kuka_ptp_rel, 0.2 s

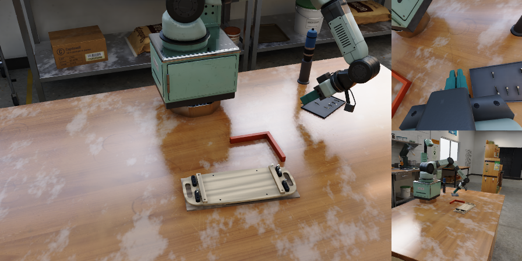R joints -78 76 -35 78 -136 -87 0, 186 344 823, -55 -42 -72, -50 86 -12, 6. Camera 1178 -361 1541, -77 24 -59, 30 95 0

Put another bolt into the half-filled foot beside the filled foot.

PTP_REL {A1 -1.42, A2 -5.33, A3 -2.29, A4 11.28, A5 -1.14, A6 9.06, A7 -7.41}
GRIP(3.7)
